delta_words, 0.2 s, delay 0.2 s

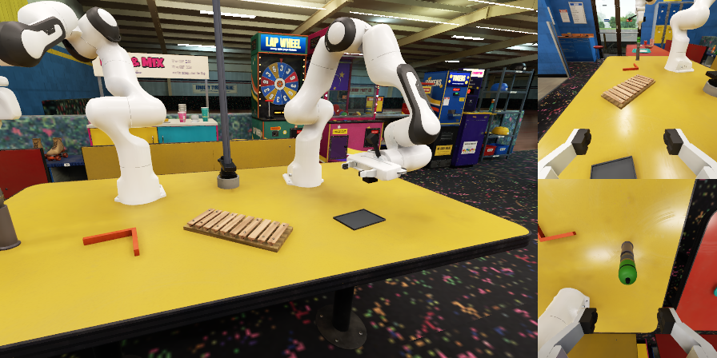R -706 98 635, 0 100 2, -95 0 -31, 66. L 277 229 827, -95 11 -30, -30 0 95, 80. Camera 401, 0 30 95, 100 -1 0

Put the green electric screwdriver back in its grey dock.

done
